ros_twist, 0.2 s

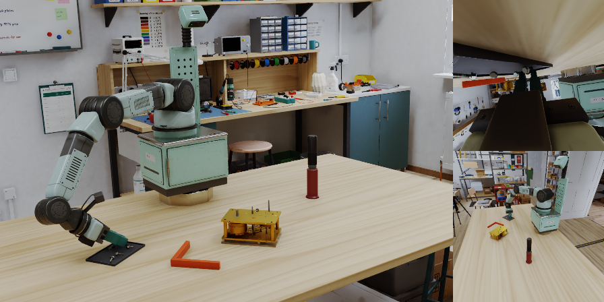R 296 -374 25, -2 81 -58, -100 -2 0, 11. Camera 1736 -913 624, -82 52 -23, 54 84 -4

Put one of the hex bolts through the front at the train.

twist: {linear: {x: 0.003, y: 0.012, z: 0.066}, angular: {x: -0.03, y: 0.03, z: 0.05}}
gripper: {position: 0.000}
